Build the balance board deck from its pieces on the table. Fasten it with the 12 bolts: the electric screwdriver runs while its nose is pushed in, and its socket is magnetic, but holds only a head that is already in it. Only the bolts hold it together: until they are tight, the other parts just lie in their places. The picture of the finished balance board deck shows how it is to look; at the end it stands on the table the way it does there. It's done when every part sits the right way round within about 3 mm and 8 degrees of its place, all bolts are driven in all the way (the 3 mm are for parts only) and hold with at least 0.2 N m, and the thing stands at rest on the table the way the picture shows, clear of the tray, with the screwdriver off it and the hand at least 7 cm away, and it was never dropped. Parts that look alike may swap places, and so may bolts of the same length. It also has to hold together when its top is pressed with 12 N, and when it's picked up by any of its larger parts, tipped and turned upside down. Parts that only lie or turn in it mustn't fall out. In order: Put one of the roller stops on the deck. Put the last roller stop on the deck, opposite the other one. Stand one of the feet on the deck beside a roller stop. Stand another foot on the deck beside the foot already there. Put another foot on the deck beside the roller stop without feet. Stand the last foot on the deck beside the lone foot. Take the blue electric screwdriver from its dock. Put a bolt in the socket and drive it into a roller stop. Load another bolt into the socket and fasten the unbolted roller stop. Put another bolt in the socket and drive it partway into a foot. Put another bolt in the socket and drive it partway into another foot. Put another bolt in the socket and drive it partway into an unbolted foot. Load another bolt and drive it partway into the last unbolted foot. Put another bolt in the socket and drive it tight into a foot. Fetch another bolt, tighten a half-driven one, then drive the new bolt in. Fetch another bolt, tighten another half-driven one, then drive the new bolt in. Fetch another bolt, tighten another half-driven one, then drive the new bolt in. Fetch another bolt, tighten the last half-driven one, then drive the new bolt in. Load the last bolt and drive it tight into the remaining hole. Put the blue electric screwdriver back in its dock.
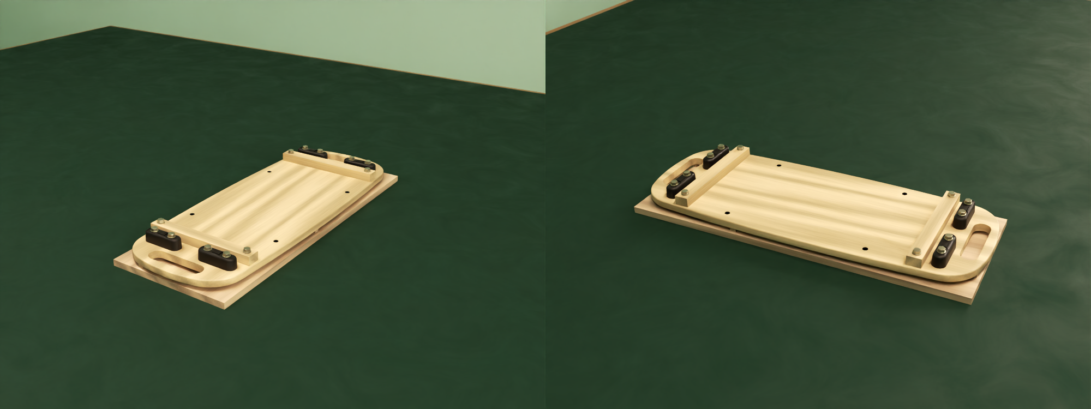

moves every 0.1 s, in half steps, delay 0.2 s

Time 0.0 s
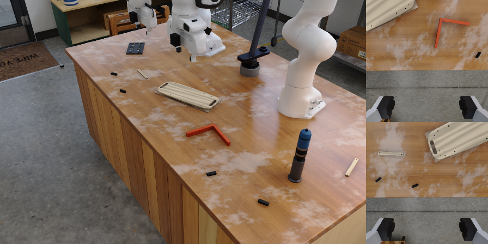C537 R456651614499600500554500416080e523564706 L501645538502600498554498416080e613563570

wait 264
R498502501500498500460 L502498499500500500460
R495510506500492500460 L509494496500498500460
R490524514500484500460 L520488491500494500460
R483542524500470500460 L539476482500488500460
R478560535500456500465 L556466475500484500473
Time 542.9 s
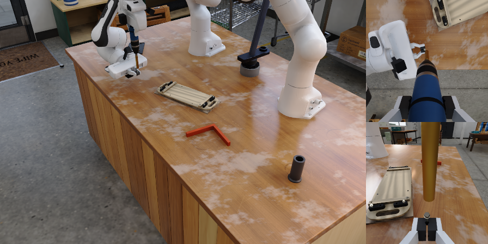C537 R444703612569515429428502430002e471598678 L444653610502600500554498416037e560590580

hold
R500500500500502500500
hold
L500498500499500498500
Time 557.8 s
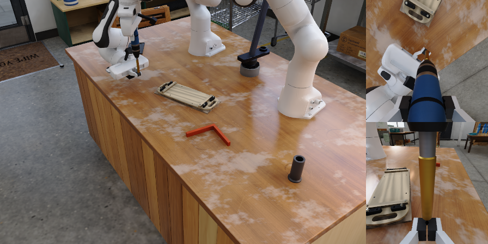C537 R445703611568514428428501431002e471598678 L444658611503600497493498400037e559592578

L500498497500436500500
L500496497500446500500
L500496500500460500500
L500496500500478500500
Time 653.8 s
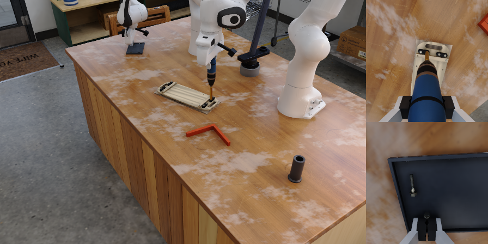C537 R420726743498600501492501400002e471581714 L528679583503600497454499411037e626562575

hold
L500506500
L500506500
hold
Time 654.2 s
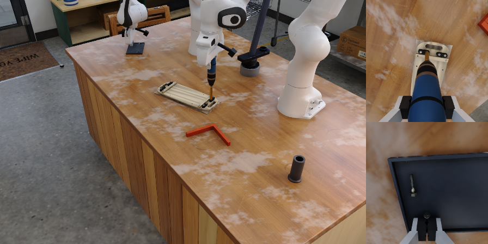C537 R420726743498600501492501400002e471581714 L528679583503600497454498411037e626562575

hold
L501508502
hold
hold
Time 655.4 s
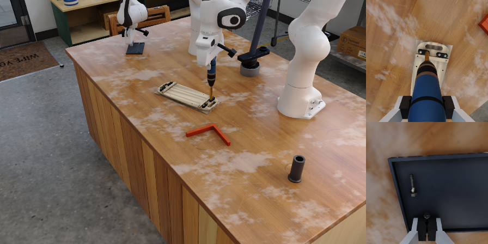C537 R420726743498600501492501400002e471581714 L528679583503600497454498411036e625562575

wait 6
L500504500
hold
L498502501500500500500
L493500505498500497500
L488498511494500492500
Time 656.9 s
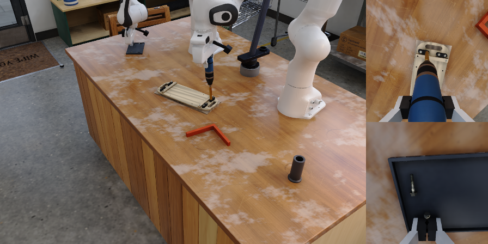C537 R420726743497600501492501400002e471581714 L524679585512599490454497411036e620562576

L469508522487502482500
L469510522487502482500
L469510522487500482500
L470510524487500482500
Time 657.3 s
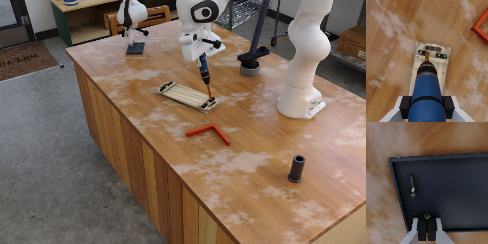C537 R420726743497600501492501400002e471581714 L518680590528594479454494412036e604564576

L472512522487500482500
L474512519487500482500
L478508513490500485500
L485502510492500489500
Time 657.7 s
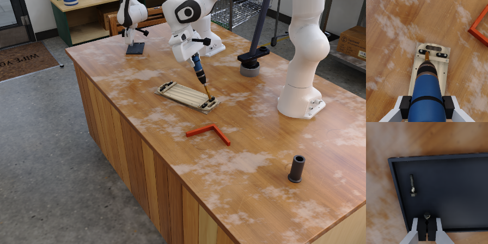C537 R420726743497600501492501400002e471581714 L512683594540587470453491412036e588570576

L490498507
L495496503498500497500
L501492502500500500500
L510484497503500505500
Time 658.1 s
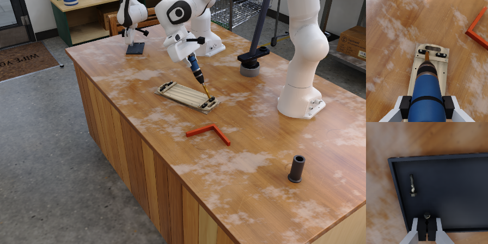C537 R420726743498600501492501400002e471581714 L509684596546582466452490413036e579574577

L522472489509500513500
L536466482515500521500
L550466477521500529500
L559470476525500536500
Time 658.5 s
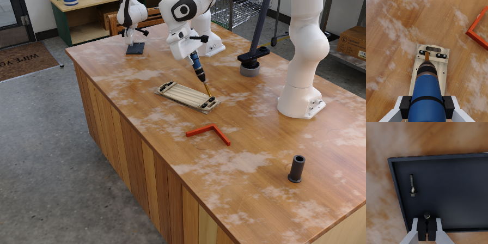C537 R420726743498600501492501400002e471581714 L512680595540586470453491412036e585571577

L559476473525500536500
L556484472523500533500
L549492475520498528500
L539496482515498521500
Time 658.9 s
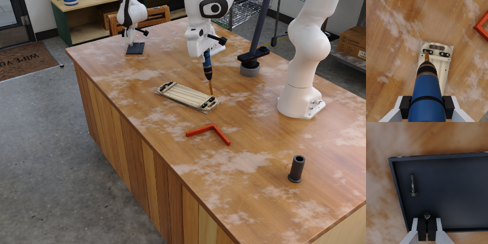C537 R420726743498600501492501400002e471581714 L524675590516598487454496411036e614563577

L523500491508500511500
L509502496
L503502498500500500500
L502502499
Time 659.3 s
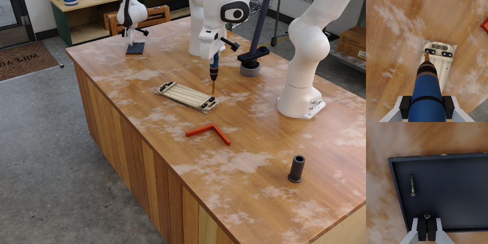C537 R420726743498600501492501400002e471581714 L531675587503600497455498411036e632563576

hold
hold
hold
hold
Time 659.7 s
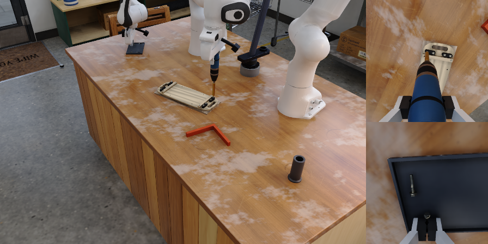C537 R420726743498600501492501400002e471581714 L531675587503600497455498411036e632563576

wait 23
L500500500
L500502500
L500504500
L499506498
L499506498
L497504500
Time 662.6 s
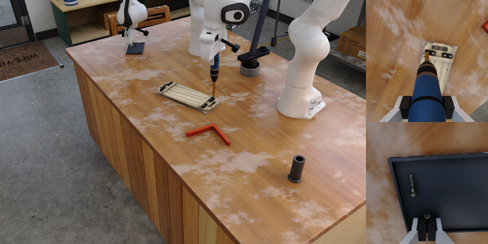C537 R420726743498600501492501400002e471581714 L531676587503600497455498411036e632563576

L498506501
L500508500
hold
L502506499
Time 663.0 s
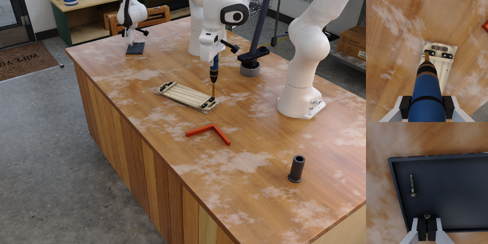C537 R420726743498600501492501400002e471581714 L531677586503600496455498411036e630563576

hold
L500504500
hold
L502506499
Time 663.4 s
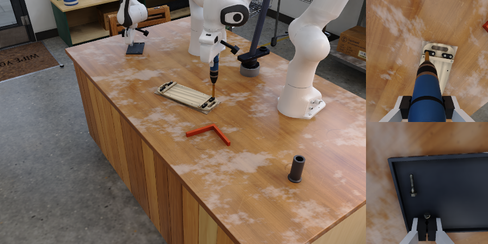C537 R420726743498600501492501400002e471581714 L531678586503600497455498411036e630563576

hold
hold
L500506500
hold
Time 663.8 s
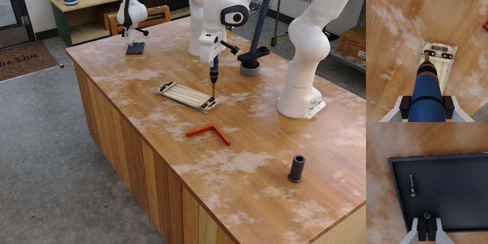C537 R420726743498600501492501400002e471581714 L531678586503600497455499411036e630563576

hold
hold
L503506500
hold
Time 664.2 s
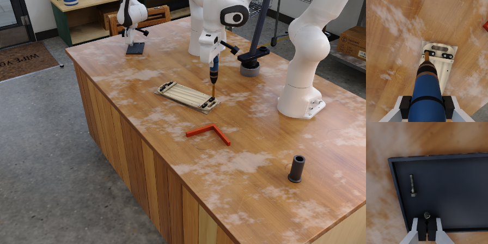C537 R420726743498600501492501400002e471581714 L531678586503600497455499411036e629563576

hold
hold
L502506499
hold
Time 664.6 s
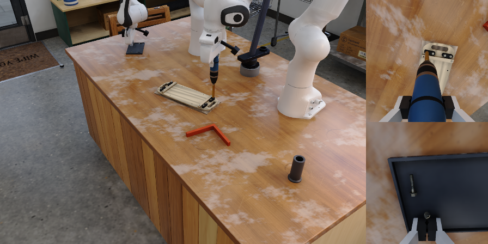C537 R420726743498600501492501400002e471581714 L531678586503600497455498411036e630563576

hold
hold
L500504500
hold
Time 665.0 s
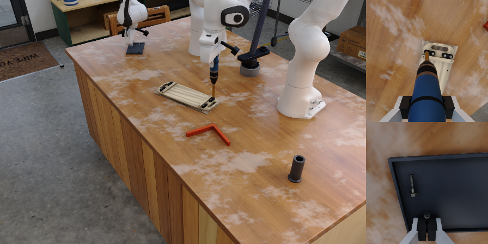C537 R420726743498600501492501400002e471581714 L531678586502600497455498411036e630563576

L502506499
hold
L502506499
hold
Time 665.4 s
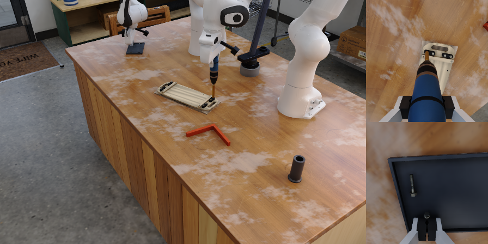C537 R420726743498600501492501400002e471581714 L531678586503600497455498411036e629563576

hold
hold
hold
L501506502
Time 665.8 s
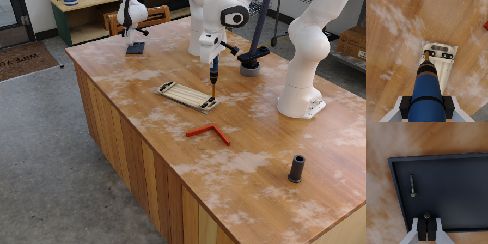C537 R420726743498600501492501400002e471581714 L531679586503600497455499411036e629563576

L500506500
L502506499
L502506499
hold
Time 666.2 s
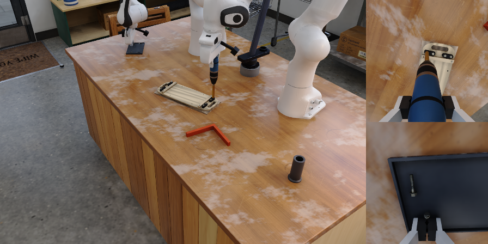C537 R420726743498600501492501400002e471581714 L531679586503600497455498411036e629563576

L503508500
hold
hold
hold
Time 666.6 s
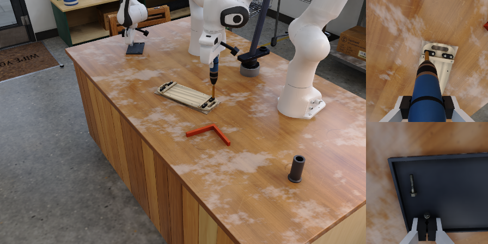C537 R420726743498600501492501400002e471581714 L531679586503600497456498410036e629563576

hold
hold
hold
hold
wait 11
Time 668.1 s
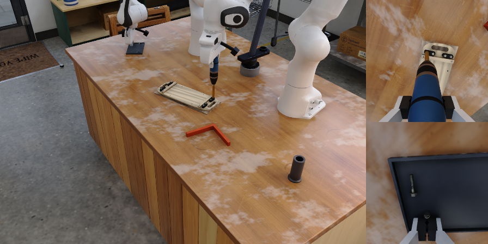C537 R420726743498600501492501400002e471581714 L531679586503600497455498411036e629563576

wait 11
R500498500
R500492500 L502502499
R500484500 L500500500
R501476494499502498500 L496498505497500495500
R501470484498504494500 L490498510493500490500
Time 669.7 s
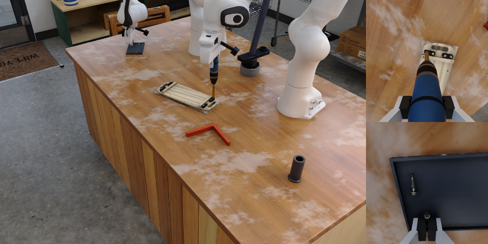C537 R420725743498600501492501400002e471581714 L531679586503600497455498411036e629563576

R504468468498508484500 L480500514490500485500
R510470449497512475500 L472502520487500482500
R516476425495516465500e524492461 L469502522486500480500
R520482410493520456500 L469504522486500480500
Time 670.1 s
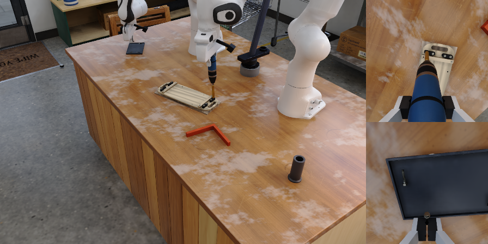C537 R420718738505600500487500401002e477577711 L528679589511599490455496411036e623562577

R520484397491524453500 L469506522487500482500
R522488393487524450500 L469508522487502482500
R521490392484522453500 L467508523487502482500
R521490395483522456500 L469510525486500480500
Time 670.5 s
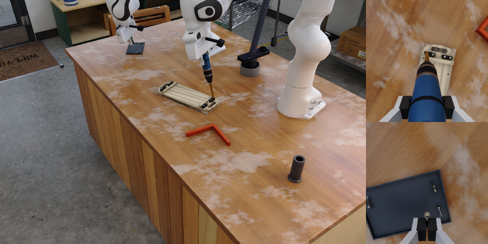C537 R424714718534594491471501404002e481576704 L521680593527594479454493411036e607564577

R520486393481522459500 L472512522486500480500
R518486391479522461500 L474512519487500482500
R516488391479522463500 L479508515490500485500
R516490391478520466500 L484502512492500489500
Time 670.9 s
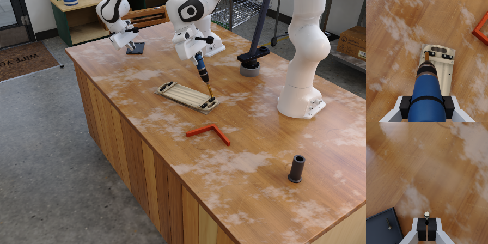C537 R429712696558577474457502410002e476580699 L515683597540587470453491412036e590569577

R517488390478518469500 L490498507494500492500
R517488390479518471500 L496496505
R517490392480518475500 L500490503
R517492392482516478500 L497482502
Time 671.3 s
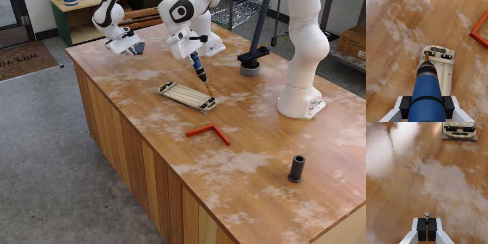C537 R432709673570557456445502416002e471586696 L512683600546582465453490413036e581573577

R517490392482514481500e490522475 L488472504501496502500
R518490391482514481500 L476466507502488503500
R518488391483514483500 L456458514504480509500
R517490392487512485500 L441454520506472513500
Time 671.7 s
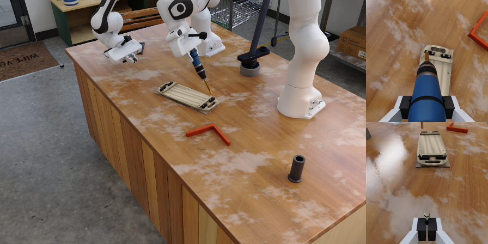C537 R436707650572539443437502422002e469590692 L510679600546583467455490412036e581573577

R518490394486510488500 L425452522509464516500
R519492396487510489500 L413454523508460519500
R518492397487510489500 L405454518506458523500
R516490398489508491500 L404454514505458524500
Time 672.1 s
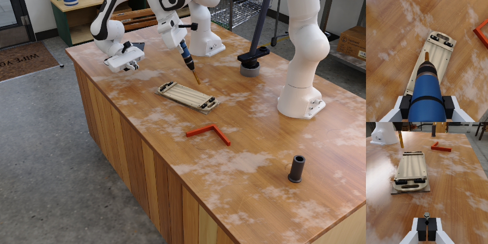C537 R440705628571526435432502427002e468594687 L496670604543589482478491403036e579574577

R518494408491508491500 L404454507505458524500
R517494424494506495500 L404454499503458525500
R515498445495506496500 L404456489500458524500
R513500464 L407460483500458524500
